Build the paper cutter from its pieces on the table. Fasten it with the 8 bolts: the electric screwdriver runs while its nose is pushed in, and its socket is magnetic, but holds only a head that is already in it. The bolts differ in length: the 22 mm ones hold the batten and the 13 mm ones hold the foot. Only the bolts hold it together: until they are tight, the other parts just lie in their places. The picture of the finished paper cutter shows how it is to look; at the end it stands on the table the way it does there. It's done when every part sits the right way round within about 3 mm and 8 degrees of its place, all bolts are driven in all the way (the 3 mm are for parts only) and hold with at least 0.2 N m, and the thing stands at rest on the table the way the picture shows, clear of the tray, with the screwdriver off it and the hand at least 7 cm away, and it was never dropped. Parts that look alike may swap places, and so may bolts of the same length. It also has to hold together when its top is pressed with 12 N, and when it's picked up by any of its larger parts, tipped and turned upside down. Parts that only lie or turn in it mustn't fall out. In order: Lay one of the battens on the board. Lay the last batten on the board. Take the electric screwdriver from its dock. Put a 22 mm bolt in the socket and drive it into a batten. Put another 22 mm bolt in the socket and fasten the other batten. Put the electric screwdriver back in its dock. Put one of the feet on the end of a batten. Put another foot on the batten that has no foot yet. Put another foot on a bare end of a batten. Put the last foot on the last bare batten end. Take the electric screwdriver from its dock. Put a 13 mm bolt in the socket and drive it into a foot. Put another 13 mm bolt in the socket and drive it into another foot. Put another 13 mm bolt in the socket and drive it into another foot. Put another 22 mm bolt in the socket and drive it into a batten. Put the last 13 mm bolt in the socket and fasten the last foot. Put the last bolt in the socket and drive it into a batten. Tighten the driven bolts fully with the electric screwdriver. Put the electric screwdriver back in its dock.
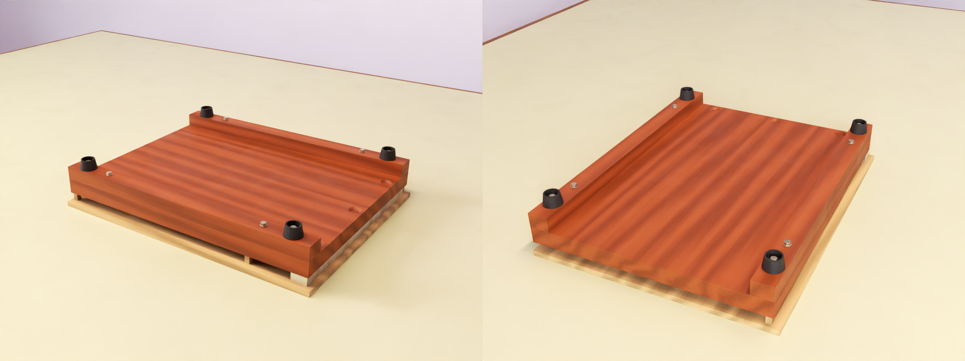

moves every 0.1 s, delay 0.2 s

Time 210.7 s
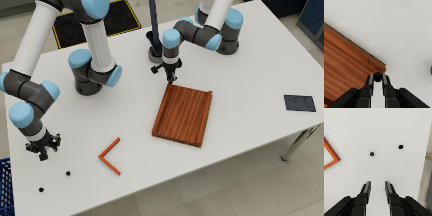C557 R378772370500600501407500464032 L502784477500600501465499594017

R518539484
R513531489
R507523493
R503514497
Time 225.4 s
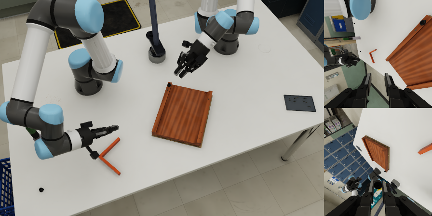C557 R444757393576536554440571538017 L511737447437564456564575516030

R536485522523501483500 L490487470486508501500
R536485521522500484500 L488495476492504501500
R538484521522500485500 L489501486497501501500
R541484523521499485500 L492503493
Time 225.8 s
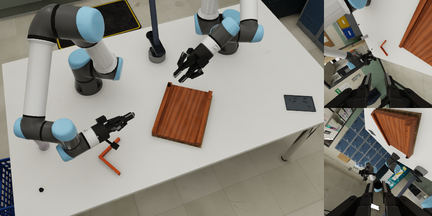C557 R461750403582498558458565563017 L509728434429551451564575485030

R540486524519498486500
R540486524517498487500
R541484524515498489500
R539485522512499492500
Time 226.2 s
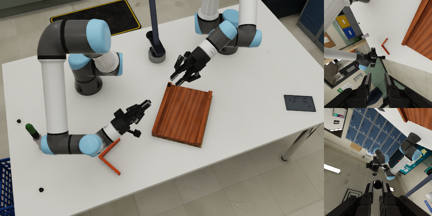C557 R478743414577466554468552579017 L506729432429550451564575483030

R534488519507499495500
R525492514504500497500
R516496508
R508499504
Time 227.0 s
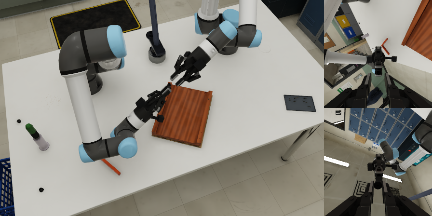C557 R497736424571450549471543586017 L506729432429550451564575484030

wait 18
L497502497
L493506492
L492508491
L493506493
L495503495
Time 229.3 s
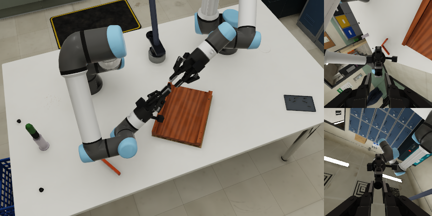C557 R497736424571450549471543586017 L505730430429550451564575484030

L496502497
L498502499
L499501500
hold
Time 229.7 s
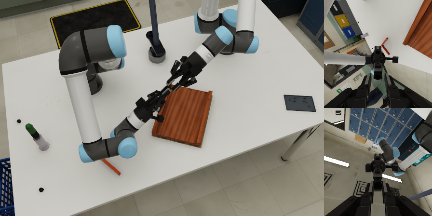C557 R497736424571450549471543586017 L502732428429550451564575484030

hold
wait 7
L500500500500500500470
hold
hold
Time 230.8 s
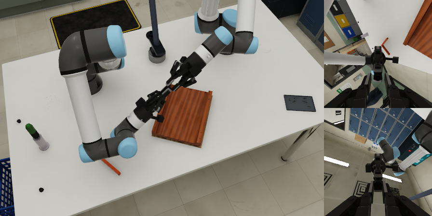C557 R497736424571450549471543586017 L502732428429550451564575484030

hold
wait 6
R500500500500500500515
R500500500500500500513
hold
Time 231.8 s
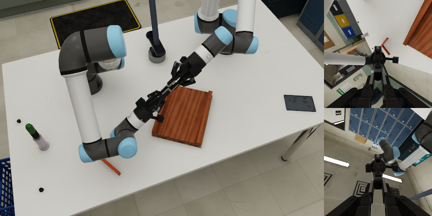C557 R497736424571450549471543586017 L502732428429550451564575484015

hold
hold
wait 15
R498502499 L502498502
R494504496 L506496504
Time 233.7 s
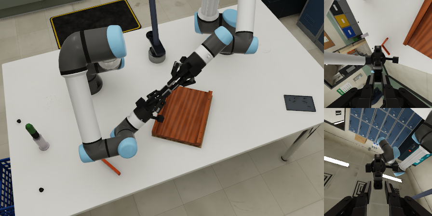C557 R497736424571450549471543586030 L502732428429550451564575484015

R486509491 L513501501501500498500
R478514486500500500506 L521511493503500496500
R470517481498500503500 L525521484506500491500
R465517477495499507496 L526529477510500486500
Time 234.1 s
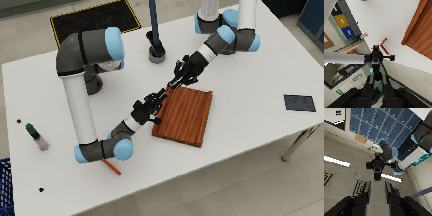C557 R493739421571450549471543586031 L506733428429552451565574484015

R460517474492499511500 L526533475513500481500
R458516474491500513500 L524533477514499478500
R456514473490500515500 L523533478515499475500
R457513473489499516500 L522533479516500475500
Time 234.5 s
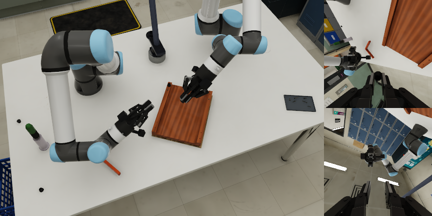C557 R476747411576462553466546582033 L518746418442572462579560495015

R457513472488500518500 L522533478516500475500
R459514474487500519500 L522533478515499475500
R459515476486500519500 L521535478514499477500
R458515476486499520500 L520538479512500480500
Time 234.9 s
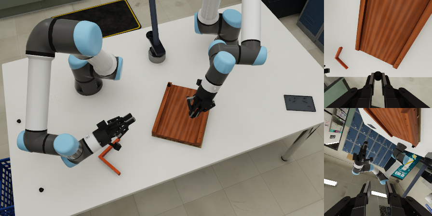C557 R457753399582490556455549574033 L528761409472595483596529505015

R457514476486499521500 L516539483509500485500
R458514476485500522500 L510537488505500491500
R459514477485500522500 L504529493502500495500
R460514476485500521500 L501519497
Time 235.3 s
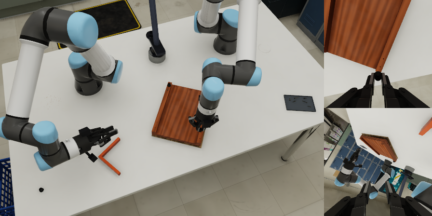C557 R439760388579526555440548564033 L536777401497600500600503508015

R460514474485500522500 L500510499
R460512473485499522500
R458511473485499522500
R456512473485500522500
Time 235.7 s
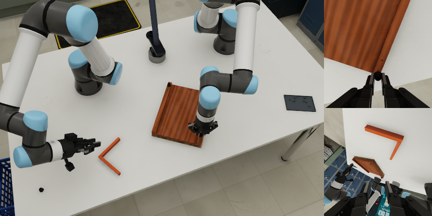C557 R421766377566560546426540555033 L536784400500600501600500508015

R456513474486500521500
R456513474486499521500
R457513473487499520500
R458512473487500519500
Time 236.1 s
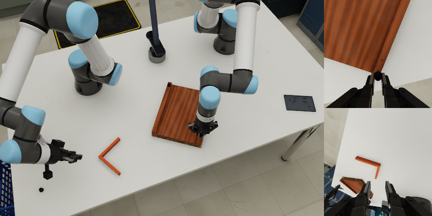C557 R401772365544585531416526547033 L536784400500600500600500508015

R458515474488500518500
R458518476489499517500
R458522477489499515500
R460523477490500514500
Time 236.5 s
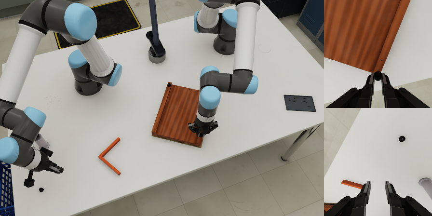C557 R383778353520597515411511544033 L536784400500600500600500508015

R466525480493500511500
R473526485495499507500
R483523492497499504500
R491517496
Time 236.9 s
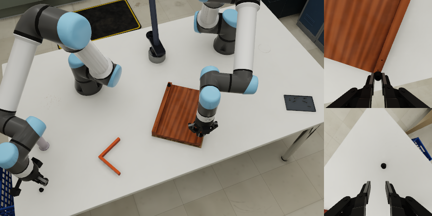C557 R366788344503600503410501543033 L536784400500600500600500508015

R498510498
hold
R501501500
hold
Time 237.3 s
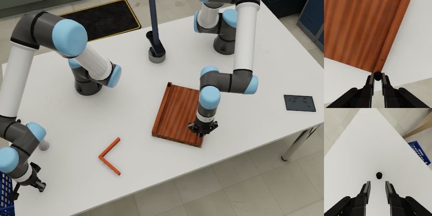C557 R363794342501600501410500543033 L536784400500600500600500508015

hold
R500500500
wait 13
L500503500
L500510499
L500513499
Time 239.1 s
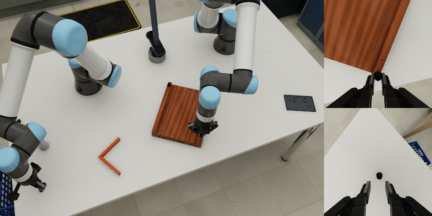C557 R363794342500600501409500543033 L536784400500600500600500508015

L500511500
L500507500
L500505500
L500503500
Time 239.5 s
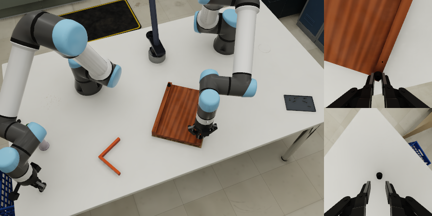C557 R363794342500600501409500543033 L536789399500600500600500508015

L500502500
L500502500
hold
hold
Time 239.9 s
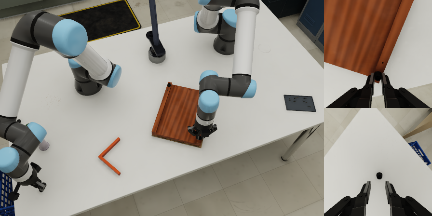C557 R363794342500600501409500543033 L536790399500600500600500508015

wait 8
L500500500500500500515
L500500500500500500508
hold
hold
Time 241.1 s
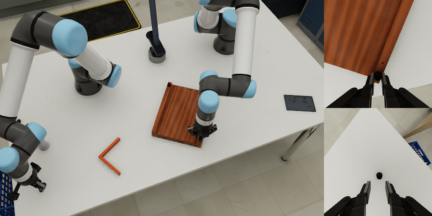C557 R363794342500600501409500543033 L536791399500600500600500508025

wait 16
R499506500
R497515499
R496519499
R497515499
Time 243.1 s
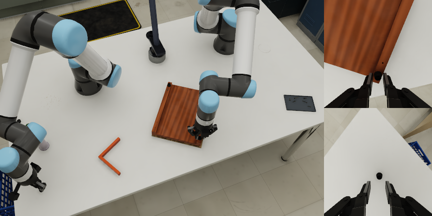C557 R362795342500600501409500543033 L536791399500600500600500508023

R499511499
R500507500
R500504500
R500503500500500500467
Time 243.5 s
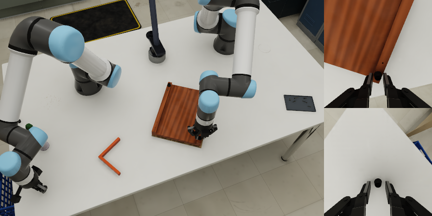C557 R361802342500600501409500543033 L536791399500600500600500508023

R500503500
R500501500
hold
hold
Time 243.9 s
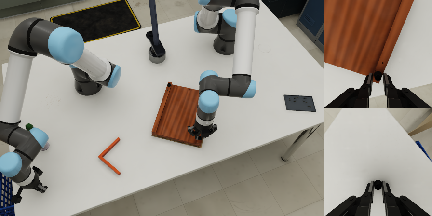C557 R361804342500600501409500543017 L536791399500600500600500508023

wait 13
R500496500 L500497500
R500490500 L500492500
R503479501 L500483500
R507470504 L500474501
R516464509 L501465501
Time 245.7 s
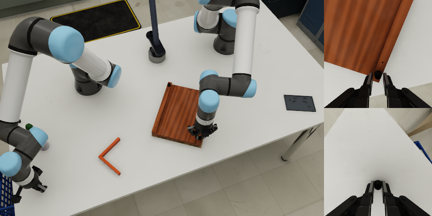C557 R361802342500600501409500543016 L536789399500600500600500508023

R527464516 L501462501
R537470520 L500464500
R543479522 L499469499
R545487524 L500479499
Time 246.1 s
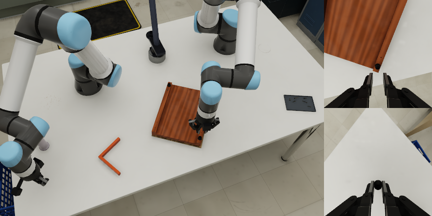C557 R368787346500600500410500543016 L537775400500600500600500508023

R544491525 L500489499
R543493525 L500496500
R542494526 L500498500
R545496527
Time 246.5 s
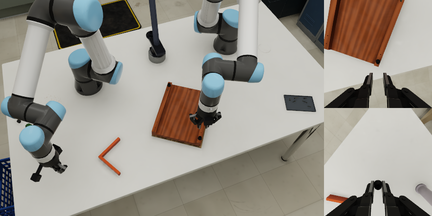C557 R387780357500600501410500543016 L536765399500600500600500508023

R547496527500500500500
R548496527
R547496527
R546498527
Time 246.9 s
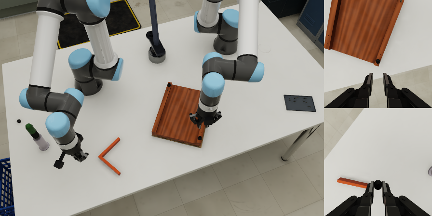C557 R407778369499600501410499543016 L536765399500600500600500508023

R544501526
R546499527
R548497528500500499500
R548495526
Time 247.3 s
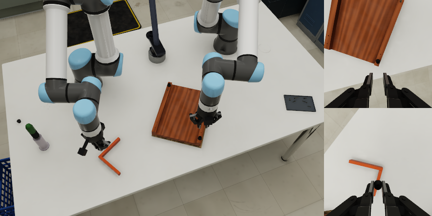C557 R427777381499600500410499543016 L536765399500600500600500508023

R547495525
R545495525
R545496526
R545499525
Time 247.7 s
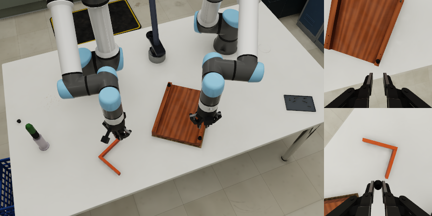C557 R448776393499600500410499543016 L536765399500600500600500508023

R544501524
R545505525
R543509524
R535516519
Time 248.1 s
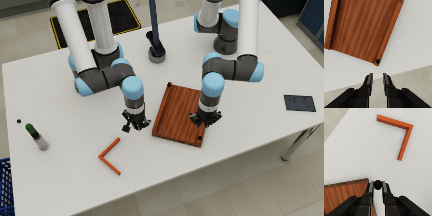C557 R467775404499600500410499543016 L536765399500600500600500508023

R525522514
R513520507
R506514502
hold
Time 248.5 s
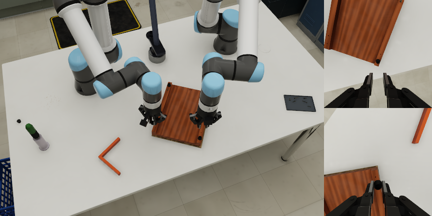C557 R483781414499600500410499543016 L536765399500600500600500508023

R500502499
hold
hold
hold
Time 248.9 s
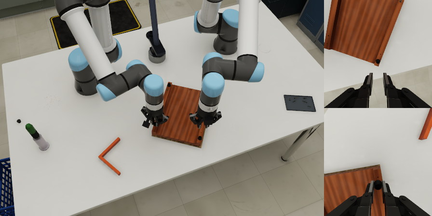C557 R484785414500600500410500543016 L536765399500600500600500508023

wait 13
R500501500
R500507500
R500513499
R499513499
R499509500
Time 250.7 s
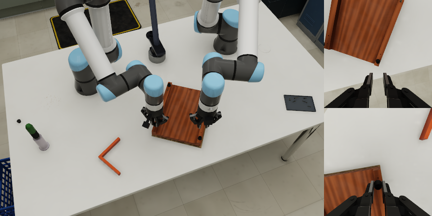C557 R484786414500600500410499543016 L536765399500600500600500508023

R500506500
R501504500
R500502500
R500501500
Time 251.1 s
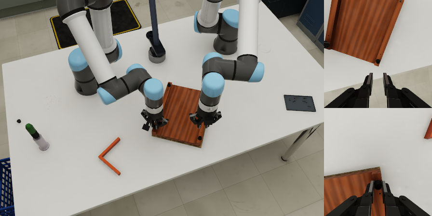C557 R484791414500600500410499543016 L536765399500600500600500508023

R500501500
hold
hold
hold
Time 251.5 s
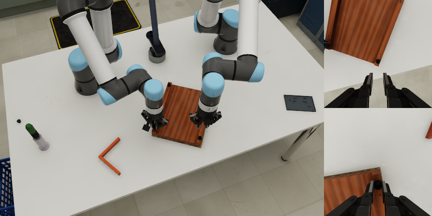C557 R484792414500600500410499543016 L536765399500600500600500508023

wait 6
R500500500500500500514
R500500500500500500506
hold
hold
hold
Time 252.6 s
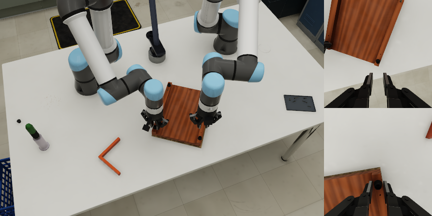C557 R484792414500600500410500543022 L536765399500600500600500508023

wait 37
R500496500
R499490500
R494481501
R487473501500500500510
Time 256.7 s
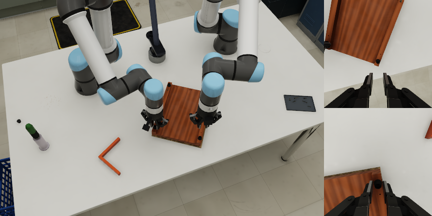C557 R484790414500600500410500543023 L536765399500600500600500508023

R473474502
R458480503
R450487504
R448492504
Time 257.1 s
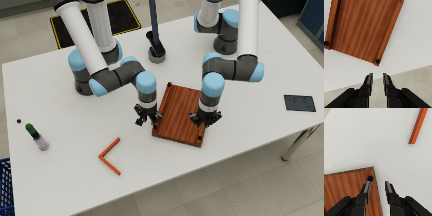C557 R475780414500600500409500543033 L536765399500600500600500508023

R448495504
R447496506
R446499507
R446502506
